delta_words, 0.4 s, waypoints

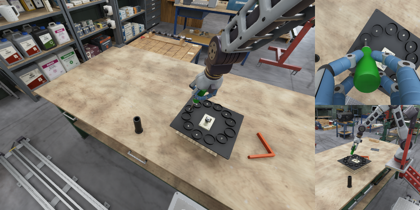R 190 409 431, 1 95 31, 100 -1 -1, 11, tips 21 -14 144, 18 13 144, -18 4 141, -18 -6 142. Base. Head 30 48. Camera 684, 0 74 67, 100 0 0

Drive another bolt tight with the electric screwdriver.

R up 1 away 9 tipaway 0 close 11t497526485i500461474m500471478r500531477 B500500500
